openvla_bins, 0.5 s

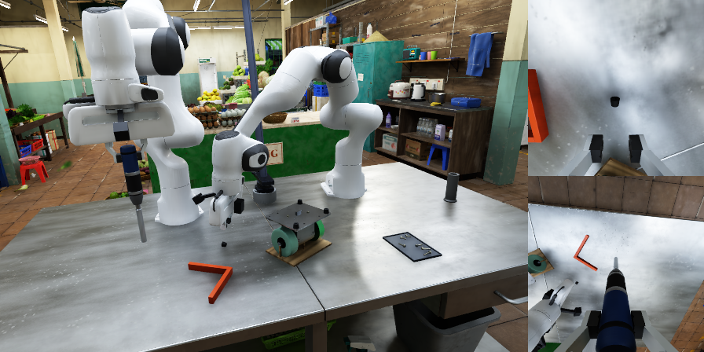R -287 -44 708, 5 95 31, -94 15 -31, 31. L -119 145 1045, -5 94 34, 24 -32 92, 27. Camera 541, -5 -95 -31

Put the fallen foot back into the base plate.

128 128 128 128 128 128 0 127 165 140 128 133 129 86
